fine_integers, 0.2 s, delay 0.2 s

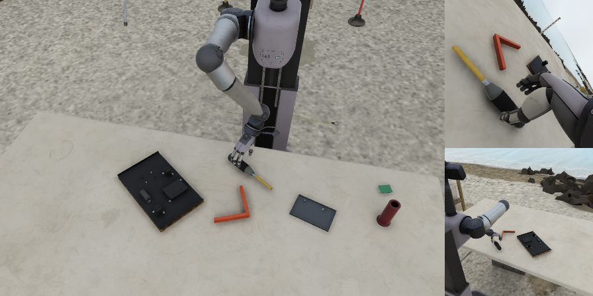R 408 -51 64, 0 0 -100, 86 -52 0, 61, tips 13 3 104, 17 76 105, 3 76 105, -10 76 102. Base. Camera 1264 54 1125, -64 -14 -76, -20 98 -1
40832,-5133,6428,27345,15464,-60,6068,1260,264,10414,1748,7562,10512,334,7622,10510,-1039,7587,10199,0,0,0

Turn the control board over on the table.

40826,-5015,6462,27329,15455,-72,6082,1265,252,10413,1744,7583,10511,330,7601,10508,-1036,7608,10198,1,4298,-1
